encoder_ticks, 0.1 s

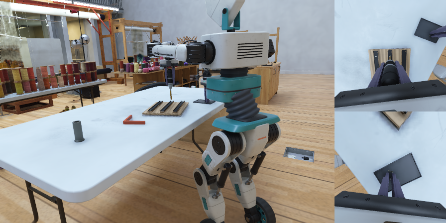R joints 68 34 -80 91 -108 88 -25, 486 -163 15, 0 -1 -100, 99 -16 0, 10. L joints 95 17 -89 65 -87 94 13, 565 106 174, 0 0 -100, -57 -82 0, 37. Torso joints 320. Base. Camera -877 878 409, 86 -44 -26, -47 -88 -5
2827,2434,1142,3081,819,3052,1760,10,3126,2246,1037,2789,1061,3120,2194,37,320,0,0,2048

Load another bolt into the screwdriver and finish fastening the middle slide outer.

2825,2437,1144,3081,822,3048,1756,0,3127,2247,1038,2790,1062,3122,2194,10,320,0,0,2048
